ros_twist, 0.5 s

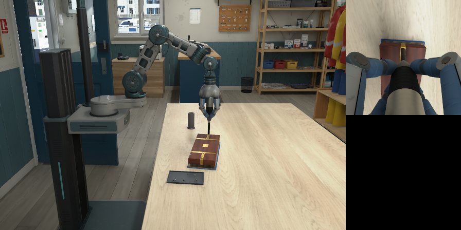R 606 -28 920, 0 -5 -100, 60 -80 4, 24, tips 0 -27 155, 28 0 156, 0 16 156, -15 0 156. Base. Camera 430 -1495 1374, -1 95 -30, 100 1 -1

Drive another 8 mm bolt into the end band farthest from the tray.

twist: {linear: {x: -0.004, y: 0.000, z: -0.002}, angular: {x: 0.00, y: 0.00, z: 0.00}}
gripper: {position: 0.009}
thumb: {thumb_x: 0.000, thumb_y: 0.000, thumb_z: 0.000}
index: {index_x: 0.000, index_y: 0.000, index_z: 0.000}
middle: {middle_x: 0.000, middle_y: 0.000, middle_z: 0.000}
ring: {ring_x: 0.000, ring_y: 0.000, ring_z: 0.000}
cmd_vel: {linear: {x: 0.000, y: 0.000}, angular: {z: 0.000}}
